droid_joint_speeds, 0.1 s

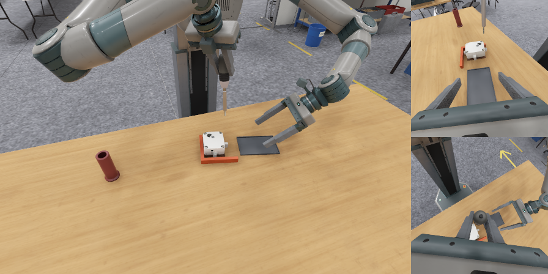R joints 68 36 -60 122 -76 91 128, 427 -60 289, -30 42 -86, 70 71 10, 32. L joints 57 43 -83 98 -71 52 -69, 513 71 68, -19 -72 -67, -97 26 0, 112. Torso joints 751. Base. Camera 994 -313 589, -69 23 -69, 32 95 0

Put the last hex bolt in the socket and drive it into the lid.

[-0.22, 0.46, 0.19, 0.04, -0.02, -0.13, -0.49, 0.82, -0.03, -0.01, 0.01, -0.05, 0.01, 0.01, -0.06, 0.12, 0.000, 0.000, 0.000, 0.00]
